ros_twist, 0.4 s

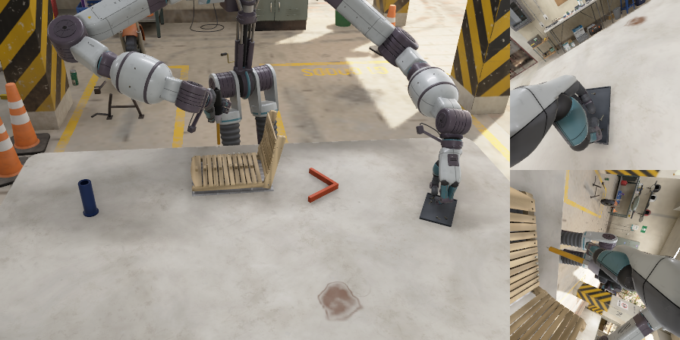R 279 -190 202, 7 90 -43, -99 1 -14, 0, tips 86 117 98, 31 58 100, 7 49 87. L 807 277 23, -11 -7 -99, -91 41 7, 2, tips 24 -42 133, 27 -74 135, 9 -55 93. Base. Camera 1711 -815 966, -75 37 -54, 44 90 0

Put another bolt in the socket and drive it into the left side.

right_twist: {linear: {x: -0.002, y: 0.002, z: -0.018}, angular: {x: 0.00, y: 0.00, z: 0.00}}
right_gripper: {position: 0.000}
right_thumb: {thumb_x: 0.000, thumb_y: 0.000, thumb_z: 0.000}
right_index: {index_x: 0.000, index_y: 0.000, index_z: 0.000}
right_middle: {middle_x: 0.000, middle_y: 0.000, middle_z: 0.000}
left_twist: {linear: {x: 0.000, y: 0.000, z: 0.000}, angular: {x: 0.00, y: 0.00, z: 0.00}}
left_gripper: {position: 0.002}
left_thumb: {thumb_x: 0.000, thumb_y: 0.000, thumb_z: 0.000}
left_index: {index_x: 0.000, index_y: 0.000, index_z: 0.000}
left_middle: {middle_x: 0.000, middle_y: 0.000, middle_z: 0.000}
cmd_vel: {linear: {x: 0.000, y: 0.000}, angular: {z: 0.000}}
